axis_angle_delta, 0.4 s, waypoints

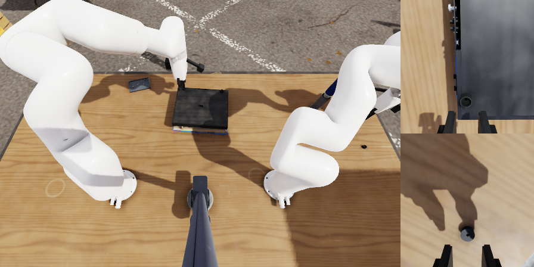R 383 -804 57, 0 0 -100, 50 -87 0, 30. L 517 87 130, 0 -3 -100, -100 9 0, 22. Head 0 63. Camera -97 0 788, 45 0 -89, 0 -100 0

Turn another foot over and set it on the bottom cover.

right position: 0.2 0.0 -2.5
left position: -1.6 -0.9 1.9; rotation: -1.00 0.07 0.06 20.8
head: -0.1 0.0
